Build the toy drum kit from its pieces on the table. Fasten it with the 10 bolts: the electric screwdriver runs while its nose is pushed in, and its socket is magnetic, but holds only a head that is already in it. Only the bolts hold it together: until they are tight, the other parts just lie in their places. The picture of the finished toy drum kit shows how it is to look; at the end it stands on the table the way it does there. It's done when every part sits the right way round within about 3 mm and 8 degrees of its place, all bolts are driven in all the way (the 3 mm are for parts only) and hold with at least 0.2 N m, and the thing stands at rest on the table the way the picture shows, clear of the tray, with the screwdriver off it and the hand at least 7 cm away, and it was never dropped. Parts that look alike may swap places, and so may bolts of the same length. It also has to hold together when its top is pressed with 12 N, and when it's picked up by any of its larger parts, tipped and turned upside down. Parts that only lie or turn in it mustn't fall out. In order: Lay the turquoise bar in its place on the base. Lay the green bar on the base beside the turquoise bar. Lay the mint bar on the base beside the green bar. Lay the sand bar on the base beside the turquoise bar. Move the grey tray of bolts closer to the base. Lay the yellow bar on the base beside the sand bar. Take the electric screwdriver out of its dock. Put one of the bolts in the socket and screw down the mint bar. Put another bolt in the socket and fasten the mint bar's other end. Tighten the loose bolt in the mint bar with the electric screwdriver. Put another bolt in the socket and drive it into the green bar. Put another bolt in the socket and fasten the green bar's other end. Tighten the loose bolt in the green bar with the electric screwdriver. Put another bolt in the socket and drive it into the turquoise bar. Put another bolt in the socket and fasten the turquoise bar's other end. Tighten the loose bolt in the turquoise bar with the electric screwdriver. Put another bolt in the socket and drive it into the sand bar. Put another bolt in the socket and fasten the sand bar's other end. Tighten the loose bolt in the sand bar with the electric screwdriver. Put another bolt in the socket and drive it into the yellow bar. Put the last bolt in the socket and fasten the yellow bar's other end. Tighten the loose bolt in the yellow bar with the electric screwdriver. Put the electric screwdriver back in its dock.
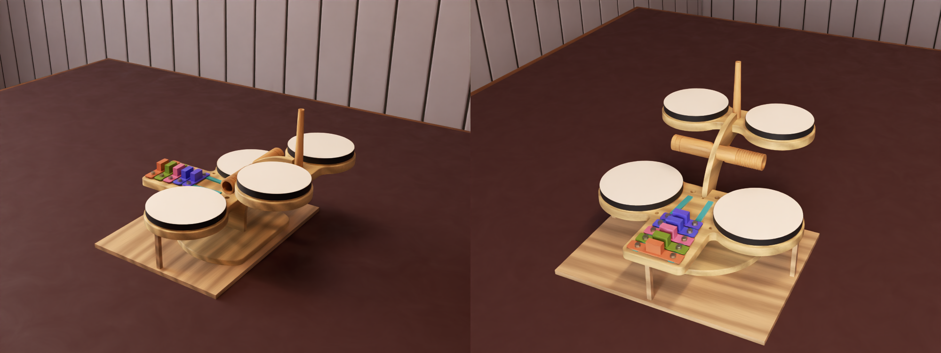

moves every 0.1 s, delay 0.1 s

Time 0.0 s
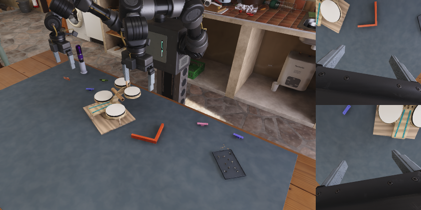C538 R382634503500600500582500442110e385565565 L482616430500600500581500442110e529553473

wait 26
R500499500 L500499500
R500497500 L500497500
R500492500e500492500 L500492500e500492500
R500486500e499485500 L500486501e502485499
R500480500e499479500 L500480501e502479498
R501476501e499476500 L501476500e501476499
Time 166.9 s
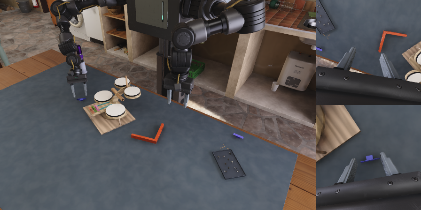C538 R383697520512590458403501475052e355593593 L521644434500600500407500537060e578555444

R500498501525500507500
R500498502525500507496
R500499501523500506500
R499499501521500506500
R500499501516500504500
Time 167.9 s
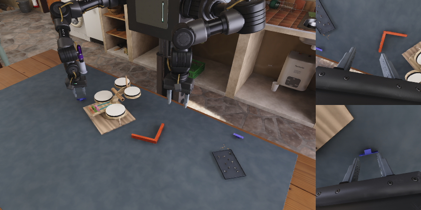C538 R382696521496599515403500475042e371586554 L521644434500600500407500537060e578555444

R500500500500500500496
hold
hold
hold
hold
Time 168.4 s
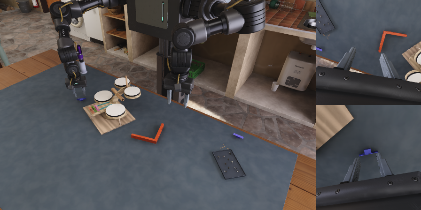C538 R382696521496599515403500474040e371586554 L521644434500600500407500537060e578555444

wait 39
R500500500500500500503
R500502498503500501500
R501505496506500502495
R502508493509501503495
R502510493511501503494
R502510494510500503500
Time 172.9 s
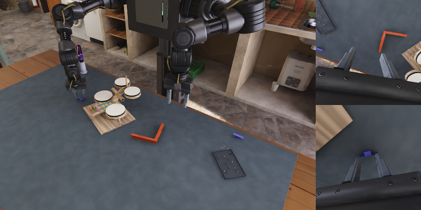C538 R383698519494597524403500475035e379590545 L521644434500600500407500537060e578555444

R502510496507500502500
R501510501504500501500
R499509505
R499506505
hold
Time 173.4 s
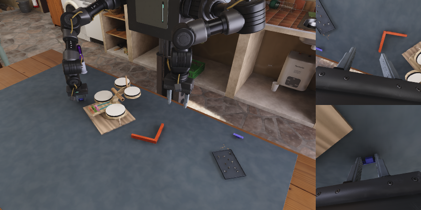C538 R383703519492594533403500475032e386596540 L521644434500600500407500537060e578555444

hold
R500500500500500500495
hold
hold
R500500500500500500504
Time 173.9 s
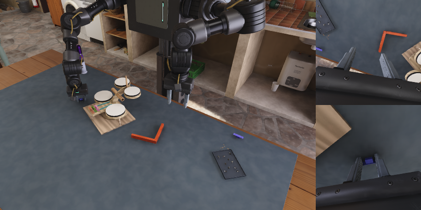C538 R383704519492594533403500475027e386596540 L521644434500600500407500537060e578555444

R500500500500500500504
R500500500500500500504
R500500500500500500504
R500500500500500500504
R500500500500500500504
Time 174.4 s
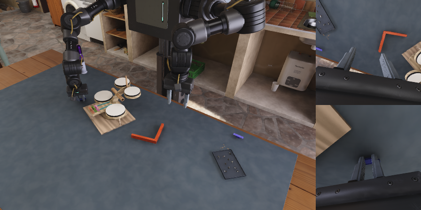C538 R383704519492594533403500475017e386596540 L521644434500600500407500537060e578555444

hold
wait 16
R500498501498499498500
R500495500495497494500
R499492500490495488500
R499489501486492483500
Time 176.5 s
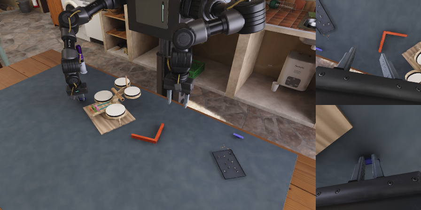C538 R383702519498596526404506471017e380593545 L521644434499600500407499537060e578555444

R499489502482491480500
R500492502479490479500
R500495502478489479500
R500497503477489480500
R499497502475490480500
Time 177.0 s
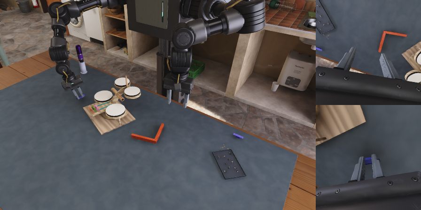C538 R383698520529595495417523450017e362590570 L521644434500600500407500537060e578555444

R499498503474490481500
R498498504474490482500
R498499504473491483500
R498499503472492484500
R498500503472493484500
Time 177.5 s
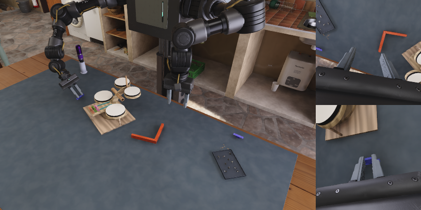C538 R382697521559572464434518427017e358599590 L521644434500600500407500537060e578555444

R498500503474494486500
R498501504476496488500
R499502503481497491500
R500504503488498494500
R501507501494499497500
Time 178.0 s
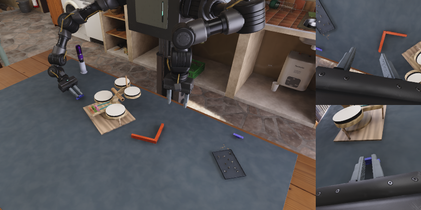C538 R381698523573544448442501419017e362613596 L521643434500600500407500537060e578555444

R501509500497500499514
R501508500499500500513
hold
hold
hold
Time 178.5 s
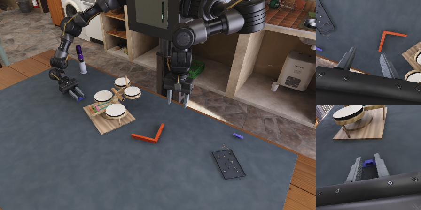C538 R382701523574542447442500419031e364617595 L521644434500600500407500537060e578555444

hold
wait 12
R500499500501500501500
R500496499503500504500
R499493499506501508500
R499491500509500512500
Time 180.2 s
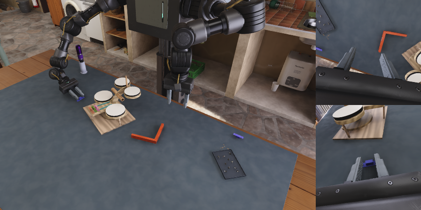C538 R382700523572546448442500419030e362612595 L521644434500600500407500537060e578555444

R499491502511500516505
R499494501513500519500
R498497502515500520500
R498498502516499520500e494466481
R498499502515499521500
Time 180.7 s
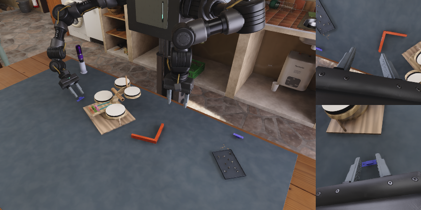C538 R381697523554575461441500419035e356595592 L521644434500600500407500537060e578555444

R499499501515500521500
R499499502515500521503e503485475
R498498501516500521500
R498499501515500520500
R498499500514500519500e512495465
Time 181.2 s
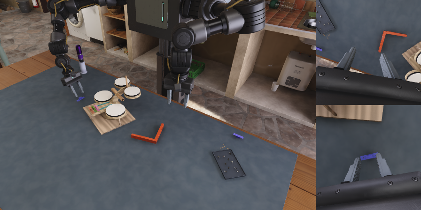C538 R380696524522596484441500419038e358586578 L521644434500600500407500537060e578555444

R499499500512500516500
R500499500509500512500
R500500501506500508505
R500500501
hold
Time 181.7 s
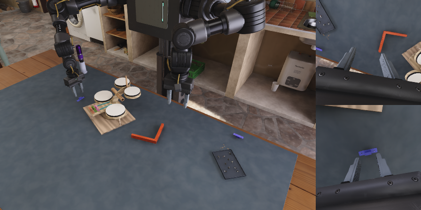C538 R379696524501600499442500419043e362585567 L521644434500600500407500537060e578555444

R500500500500500500497
hold
hold
hold
hold
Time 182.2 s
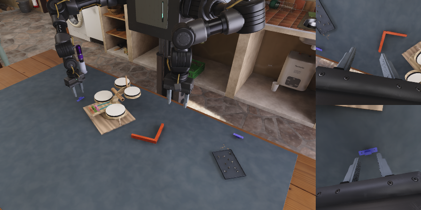C538 R379696524500600500442500419040e363585567 L521644434500600500407500537060e578555444

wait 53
R500500500500502500500
R500500500500508500500
R500500500500516500500
R501500500500525500500
R501500500500533500500
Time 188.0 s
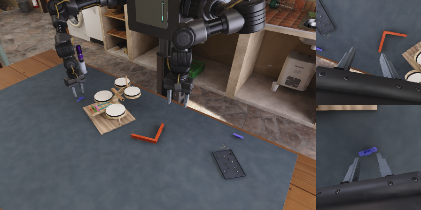C538 R380696524500600500426500433040e362586568 L521644434500600500407500537060e578555444

R501500500500539500500
R502500499500542500500
R502501499500543500500
R501500499500543500500
R501500499500543500500
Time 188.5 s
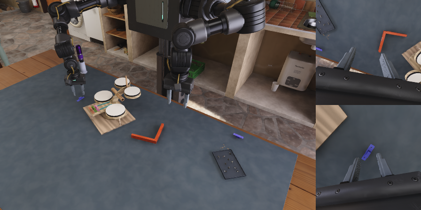C538 R380696524500600499400500498040e362591571 L521644434500600500407500537060e578555444

R501500499500542500500
R501500499500543500500
R501500499500543500500
R501500499500543500500
R501500499500543500500
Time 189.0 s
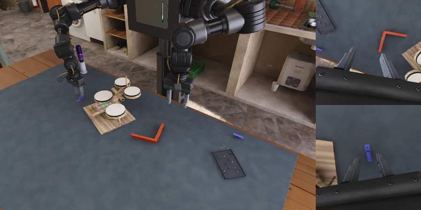C538 R381696523500600499420501560040e362595573 L521644434500600500407500537060e578555444

R501500500501543500500
R501500500501543500500
R501500499500543500500e501505501
R501500499500543500500
R502499499500543500500
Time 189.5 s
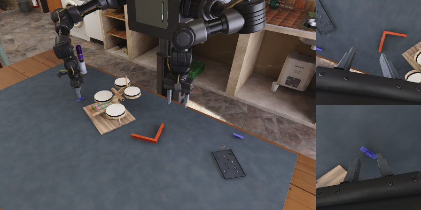C538 R381696523500600500491500600040e363600574 L521644434500600500407500537060e578555444

R502500499500542500500
R501501500500539500500
R500501499500534500500
R501500500500526500500
R501500499500518500500
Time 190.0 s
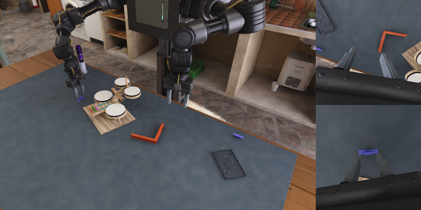C538 R382696523500600500552500586040e364604575 L521644434500600500407500537060e578555444

R500500500
R500500500500503500500
hold
hold
hold
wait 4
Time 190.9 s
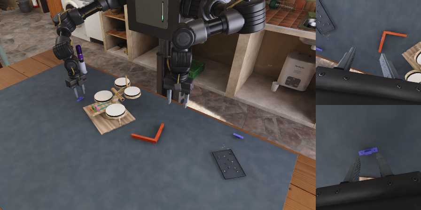C538 R382696522500600500558500581040e364604576 L521644434500600500407500537060e578555444

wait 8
R500503501500500500495
R499510501
R498516501
R498517501500500500497
R499512501
R500506500
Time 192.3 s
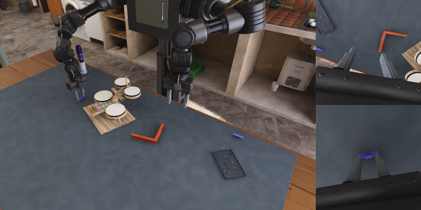C538 R381702523500600500558500581032e365607576 L521644434500600500407500537060e578555444

R501502500
hold
R500500500500500500495
hold
R500499500500500500495
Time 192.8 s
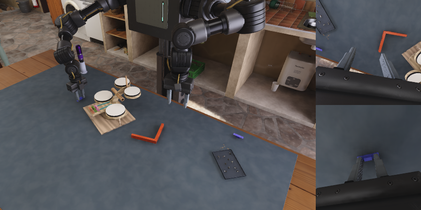C538 R381703523500600500558500581027e366608575 L521644434500600500407500537060e578555444

hold
R500500500500500500495
R500500500
R500500500500500500495
hold
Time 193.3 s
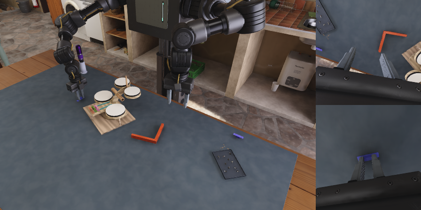C538 R381703523500600500558500581018e366608575 L521644434500600500407500537060e578555444

R500500500500500500495
hold
hold
hold
R500500500500500500504
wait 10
R500499500
R500491500
R500480499500498500500
R500468492500494500500e494475492
R500461485500488500500e495464482
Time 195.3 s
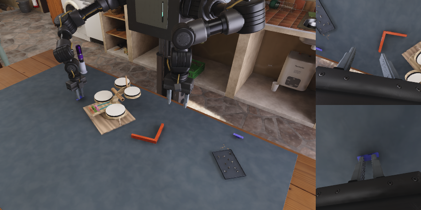C538 R381698522500600500557500582017e364603575 L521644434500600500407500537060e578555444

R499457475500482500500e498455473
R498456469501478500500
R501457465501476500500e508457466
R507462464500476500500
R514470463500476500500e519467464
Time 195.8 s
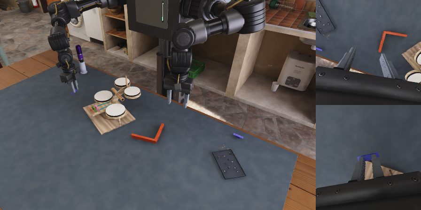C538 R381677508500600500525500597017e366582560 L521644434500600500407500537060e578555444

R522477462500476500500e525471461
R530487460500475501500
R538494459499475500500
R544500463499476500500
R547505471500476500500
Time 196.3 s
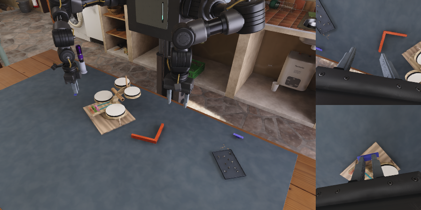C538 R395669489500600500483500598017e381575540 L521644434500600500407500537060e578555444

R550510484500476500500
R551513495500476500500
R545516501499480500500e520506486
R534518502499486500500
R520519502500492500500
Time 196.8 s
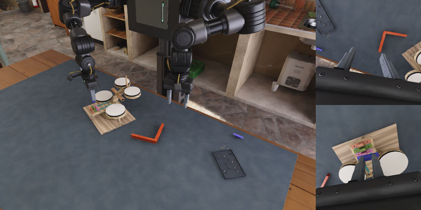C538 R419675483499600500447500585017e394578530 L521643434500600500407500537060e578554444

R509520501
R502512499500499500500
hold
hold
hold
